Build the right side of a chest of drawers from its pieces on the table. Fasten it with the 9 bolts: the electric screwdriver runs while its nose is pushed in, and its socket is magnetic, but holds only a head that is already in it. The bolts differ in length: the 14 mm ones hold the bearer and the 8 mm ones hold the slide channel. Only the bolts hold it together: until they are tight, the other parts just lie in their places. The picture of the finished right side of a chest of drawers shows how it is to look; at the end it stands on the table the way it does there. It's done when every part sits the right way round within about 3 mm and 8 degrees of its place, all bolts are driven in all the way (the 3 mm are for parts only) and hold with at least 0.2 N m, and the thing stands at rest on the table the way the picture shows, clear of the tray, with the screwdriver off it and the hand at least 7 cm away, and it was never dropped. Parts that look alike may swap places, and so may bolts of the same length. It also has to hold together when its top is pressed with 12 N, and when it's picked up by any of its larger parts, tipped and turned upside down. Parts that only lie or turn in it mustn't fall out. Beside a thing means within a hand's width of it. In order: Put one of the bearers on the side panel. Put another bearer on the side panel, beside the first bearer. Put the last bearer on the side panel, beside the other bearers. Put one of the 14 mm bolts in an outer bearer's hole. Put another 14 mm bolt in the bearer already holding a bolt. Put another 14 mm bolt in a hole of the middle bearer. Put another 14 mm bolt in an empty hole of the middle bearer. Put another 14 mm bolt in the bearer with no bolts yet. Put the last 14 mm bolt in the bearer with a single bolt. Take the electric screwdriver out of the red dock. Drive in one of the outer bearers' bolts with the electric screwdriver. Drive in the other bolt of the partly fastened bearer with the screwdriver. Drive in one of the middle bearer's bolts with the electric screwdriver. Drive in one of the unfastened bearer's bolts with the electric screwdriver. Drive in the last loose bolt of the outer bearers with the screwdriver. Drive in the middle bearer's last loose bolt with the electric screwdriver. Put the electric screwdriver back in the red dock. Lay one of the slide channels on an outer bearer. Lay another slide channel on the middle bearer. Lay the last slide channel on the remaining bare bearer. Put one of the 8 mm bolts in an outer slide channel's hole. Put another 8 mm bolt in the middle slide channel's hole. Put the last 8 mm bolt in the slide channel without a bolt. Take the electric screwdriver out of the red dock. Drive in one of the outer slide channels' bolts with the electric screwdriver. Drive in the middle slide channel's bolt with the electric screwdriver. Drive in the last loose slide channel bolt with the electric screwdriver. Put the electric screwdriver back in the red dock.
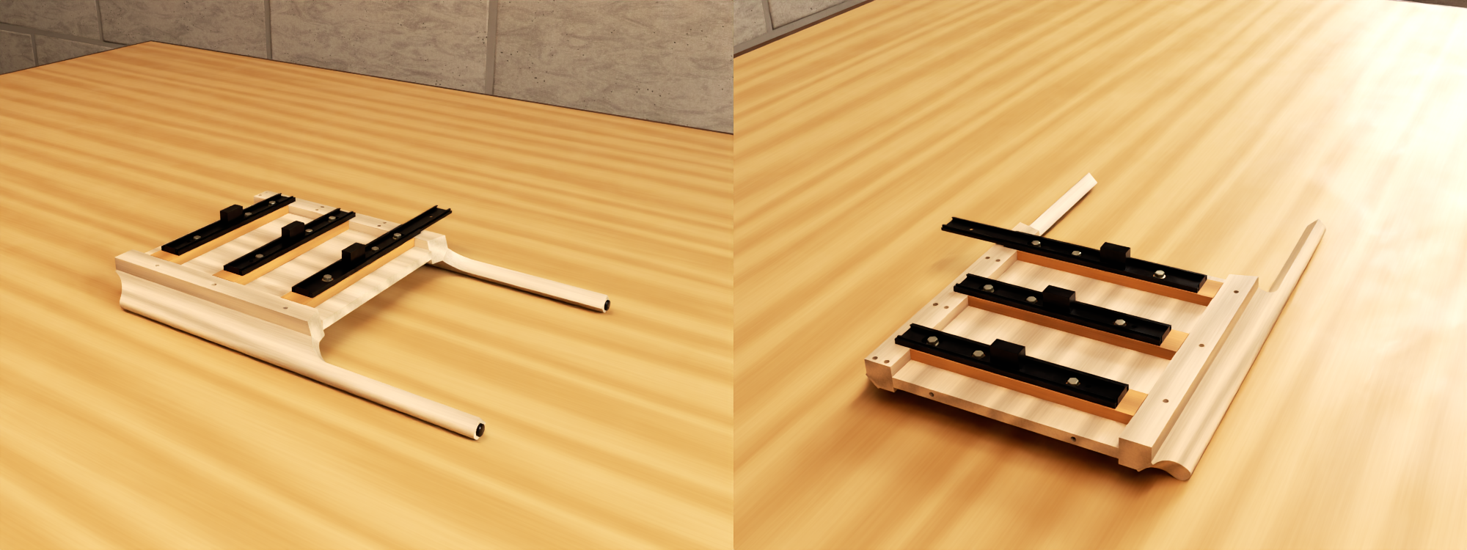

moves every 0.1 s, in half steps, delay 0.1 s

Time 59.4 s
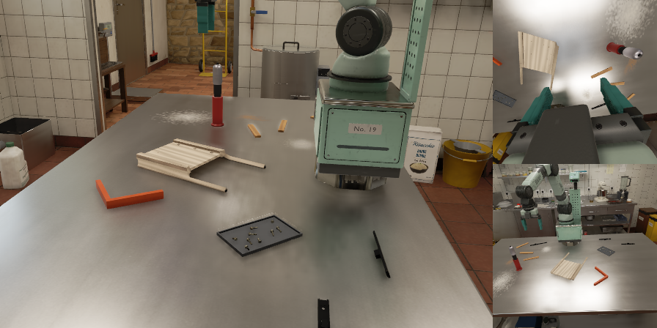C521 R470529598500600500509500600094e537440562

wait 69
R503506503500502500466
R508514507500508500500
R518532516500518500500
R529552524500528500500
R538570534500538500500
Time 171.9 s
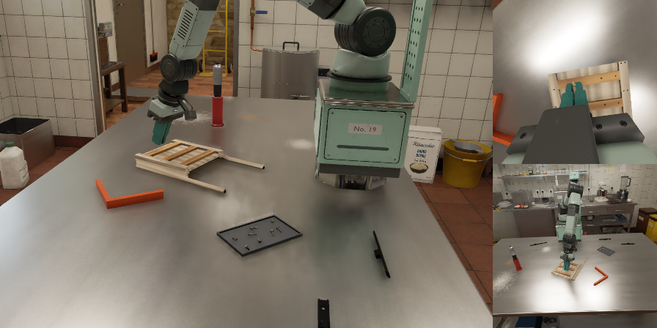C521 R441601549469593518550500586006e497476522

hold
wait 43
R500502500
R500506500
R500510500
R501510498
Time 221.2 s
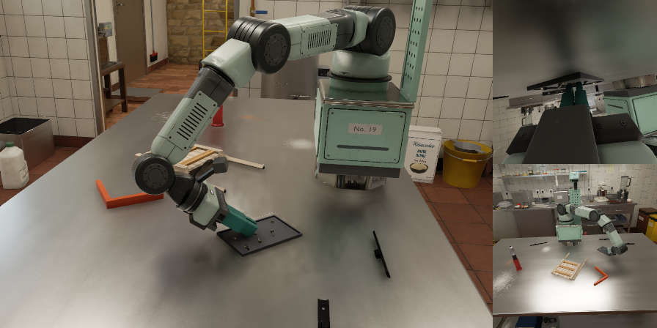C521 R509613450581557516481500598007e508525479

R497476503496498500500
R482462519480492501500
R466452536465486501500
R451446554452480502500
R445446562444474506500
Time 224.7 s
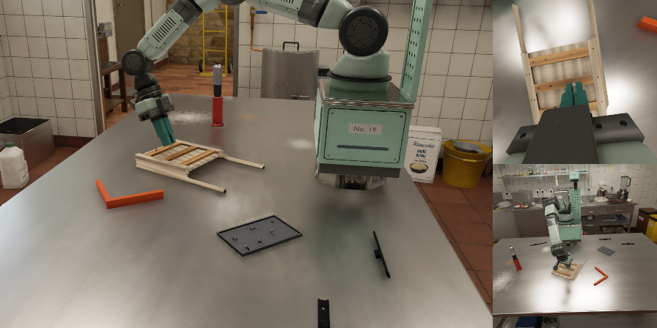C521 R450601544538590478449500414006e490495564

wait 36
R501504498
R503510497
R503512497
R501510498
R498510499
R500512500
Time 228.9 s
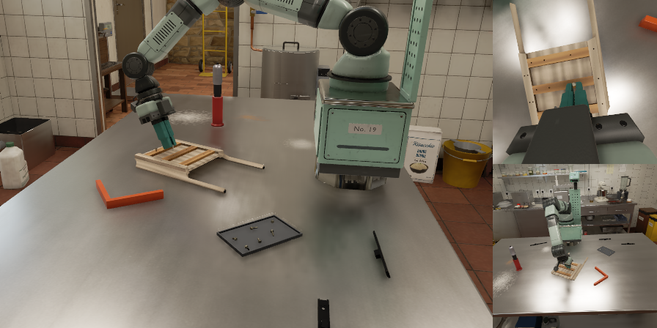C521 R450603543538590478449500414006e489496564

R500512500
R500510500
R500508500
R500508500
R500508500
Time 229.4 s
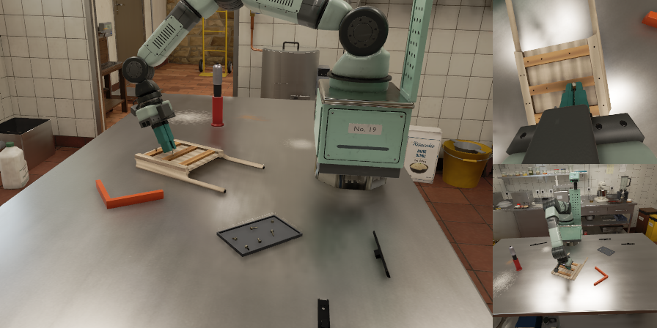C521 R450605543538590478449500414006e489498564

R498506499
R498508499
R500500500500500500505
hold
hold
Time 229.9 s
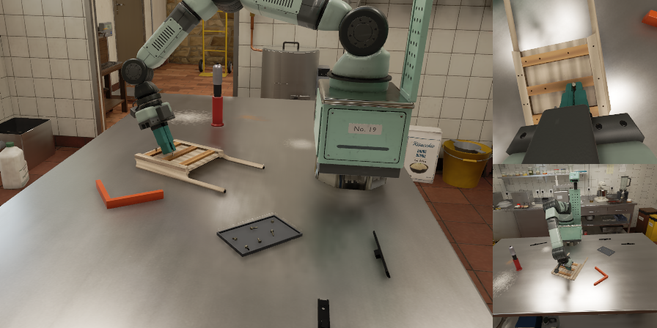C521 R450606543538590478449500414006e488499564

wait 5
R498502499
R497502501
hold
hold
R502502501
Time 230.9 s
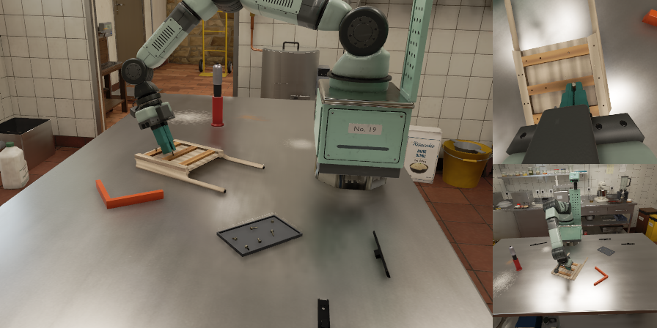C521 R450606543538590478449500414006e488499564

R503502499
R504502500
hold
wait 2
R499504502
hold
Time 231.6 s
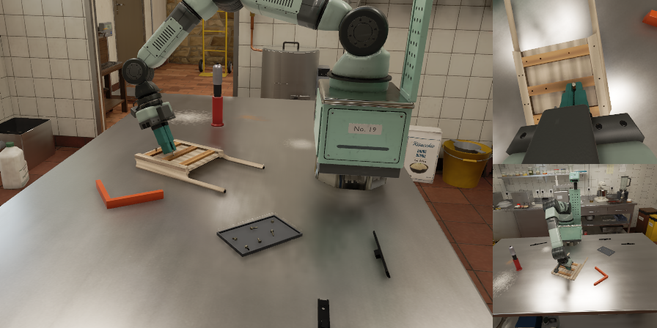C521 R450606543538590478449500414006e488499564

hold
R500502500
hold
hold
hold
hold
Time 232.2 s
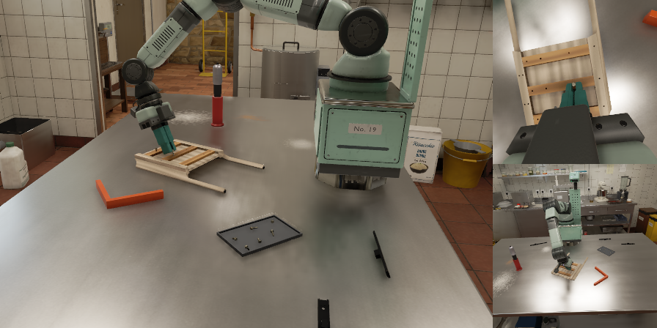C521 R450606543538590478449500414006e488499564

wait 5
R497502501
hold
R495502502
hold
hold
R501504498
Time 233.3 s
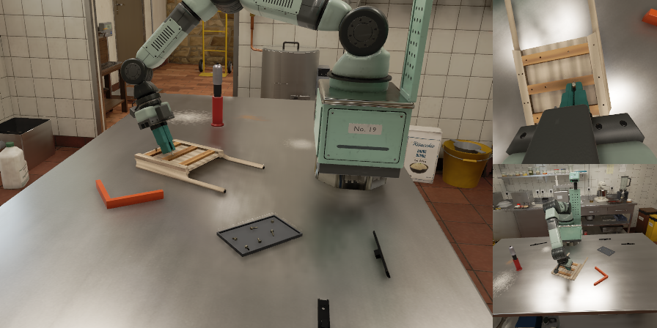C521 R450606543538590478449500414006e488500564

hold
R503504499
R504502501
hold
hold
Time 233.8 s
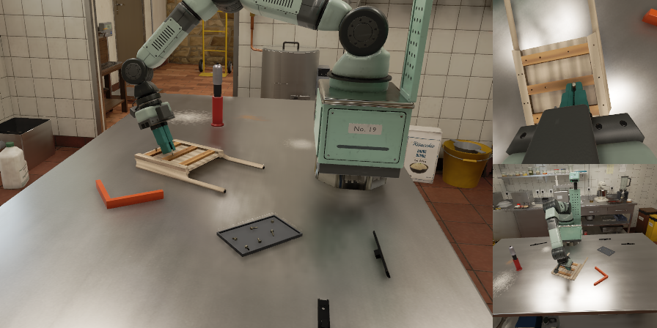C521 R450606543538590478449500414006e488499564

R502502501
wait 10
R501502498
hold
R503504497
hold
R503504497
R503502497
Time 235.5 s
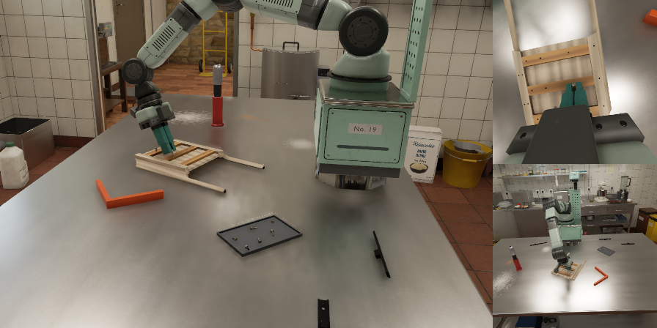C521 R450606543538590478449500414006e488499564

R505502498
R503502497
hold
hold
R502502501
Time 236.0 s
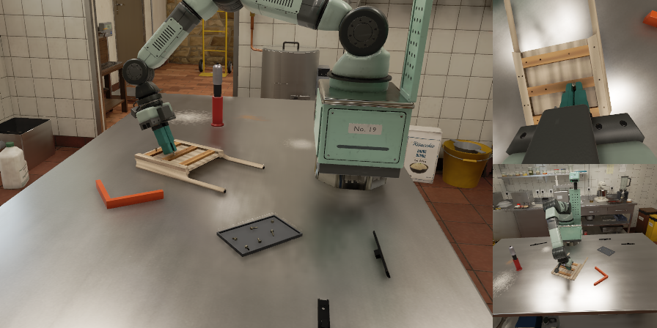C521 R451606543538590478449500414006e488499564

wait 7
R500502500
hold
hold
hold
R500504500
R500506500
R500508500
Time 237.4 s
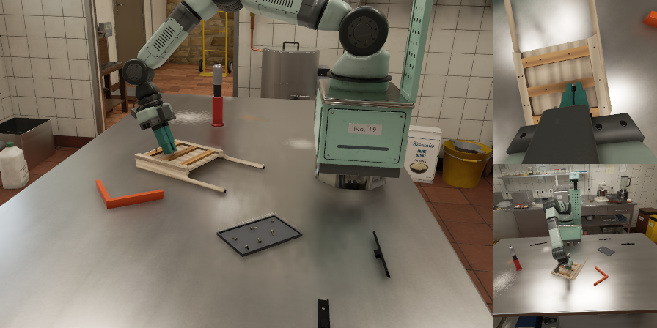C521 R451606543538590478449500414006e488499564

R501510503
R500500500500500500500
hold
R500500500
hold
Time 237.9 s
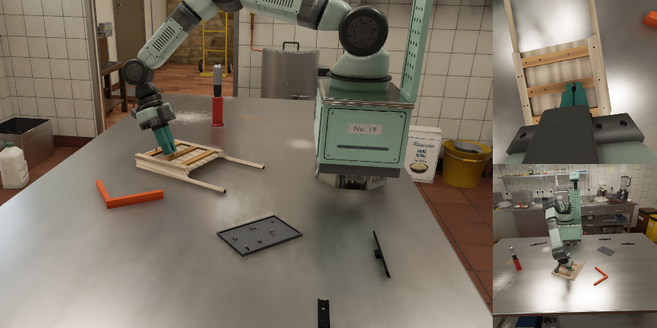C521 R451607543538589477449500414006e488499564

hold
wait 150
R500490500
R501478498
R509464482505516498500
R520454461511538494500
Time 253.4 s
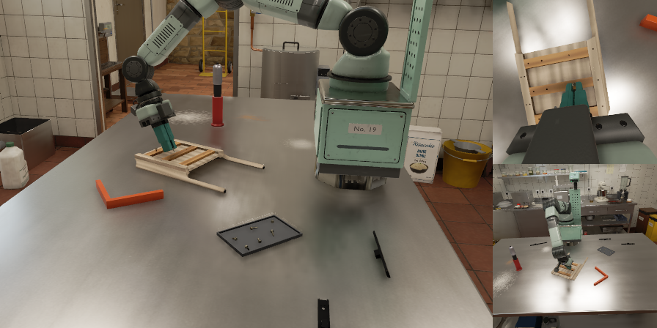C521 R451604542538590477448501415006e489498564

R528454445513556490500
R534460436514566486500
R537468429514568482500
R538474427514568480500
R542480426513568477500
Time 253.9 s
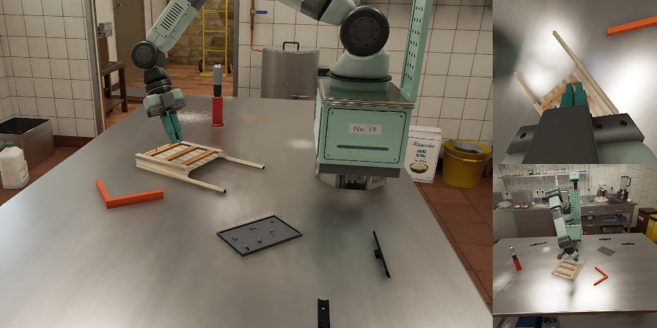C521 R459593526534589469413518455006e493482557

R543484429512568475500
R544486427512568470500e510474459
R545488423511564468500
R545492423511562466500
R545496425512562464500
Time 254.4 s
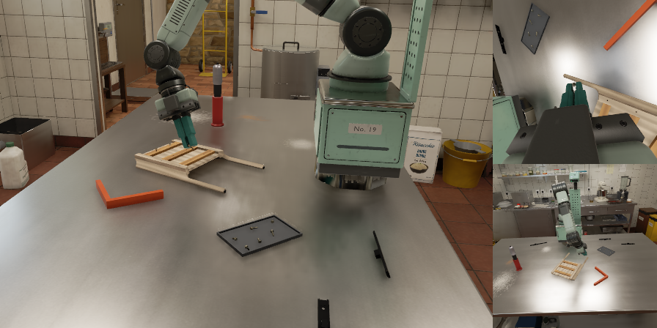C521 R471589507534584459411543514006e496474547

R547500424514562460500
R547502424512560458500
R546506428512556458500
R548508427514556454500
R548512427516554453500e496516451
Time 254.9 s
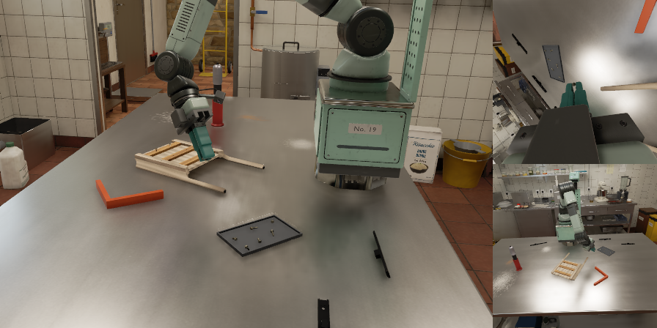C521 R482590489538578450447563557006e496474536

R546512426516550453500
R544516427518548449500
R545522430519548447500
R544526433521546446500
R540526436524542445500
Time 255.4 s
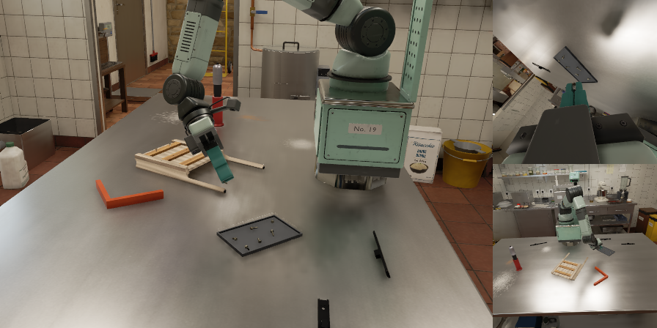C521 R496595468548566442516558580006e495480524

R537530439526538446500
R539536438526538444500
R538542442526534446500
R536546447527530448500
R526540461522522461500
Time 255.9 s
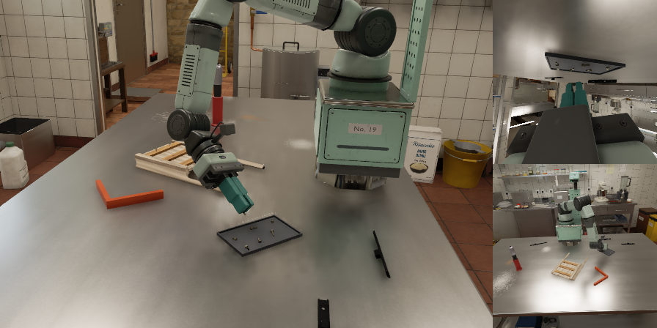C521 R506604452558554439563518576006e493495510

R517528472514514475500
R508516484507508488500
hold
hold
hold
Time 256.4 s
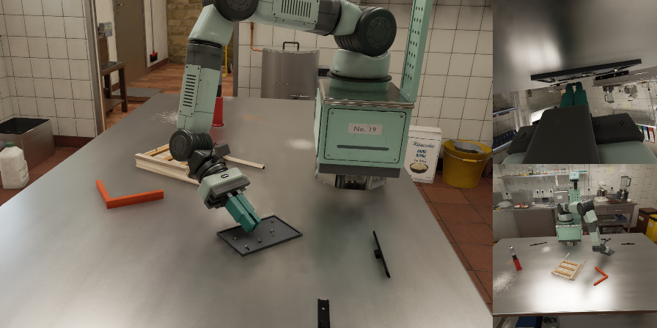C521 R509609447561550439571500570006e493504505

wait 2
R500502500
R500504500
R500508500
R500508500
R500508500
R500506500
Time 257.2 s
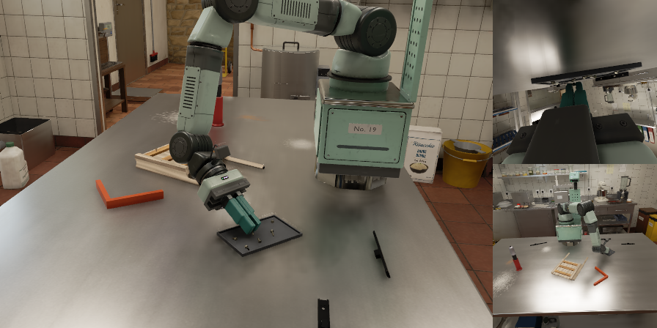C521 R509611447561550439571500570006e492505505

R501506498
R501508498
R499508497
R498508499
R500506500e503508493
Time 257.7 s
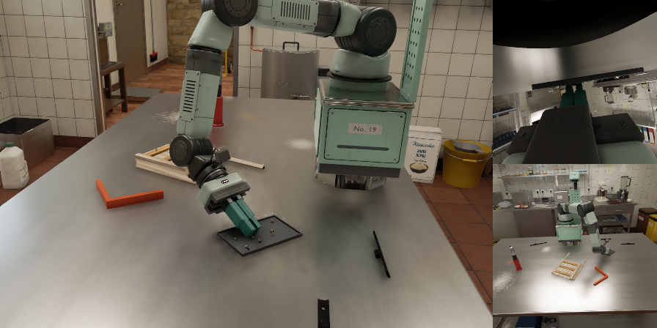C521 R509612446561550439571500570006e492507504

R500500500
hold
hold
hold
hold
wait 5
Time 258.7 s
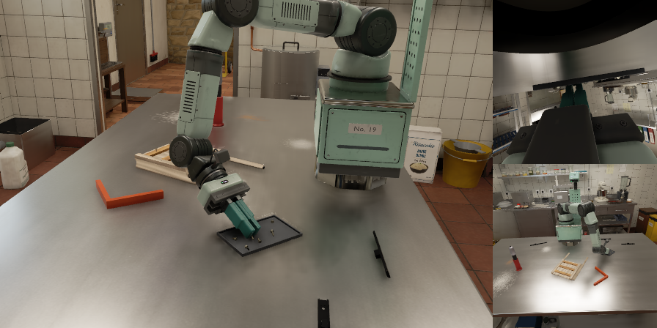C521 R509612446561550439571500570006e493507504

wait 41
R500500500500500500514
R500500500500500500508
hold
hold
hold
hold
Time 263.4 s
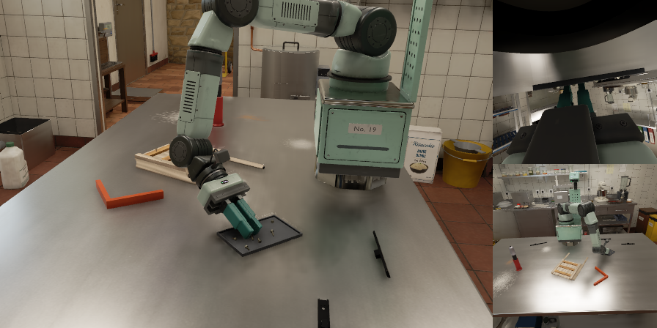C521 R509612446561550439571500570014e493507504

R500498500
R500490500
R500482500500500500522
R500480500
R500482500500498500500
R500490500
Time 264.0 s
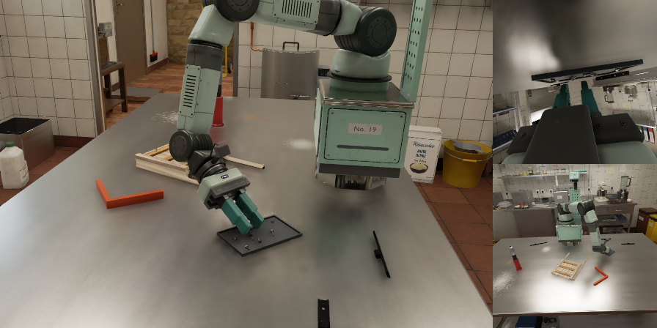C521 R509609446561550439571500570032e493504504

hold
hold
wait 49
R500500500500502500500
R500500500500508500500
R499498497502518501500
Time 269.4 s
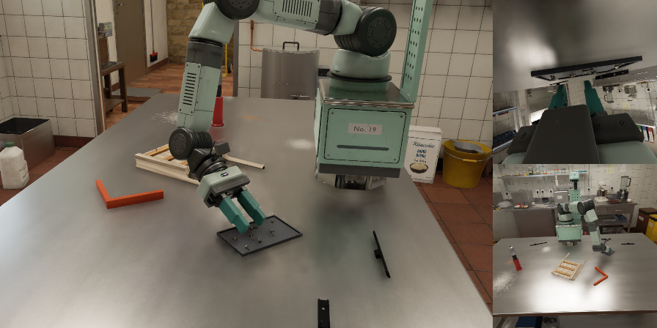C521 R509608446561550438571500570036e493503504

R497498497504532501500
R496498499503542503500
R496500500499548502500
R496500499496544499500
R497500501497532497500
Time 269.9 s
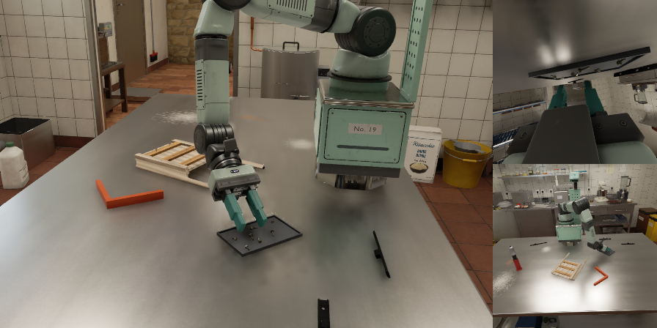C521 R508608446536551422590500543036e490500513

R497500501498518499500
R498500499498508499500
R500500500
R500500500500500500500
hold
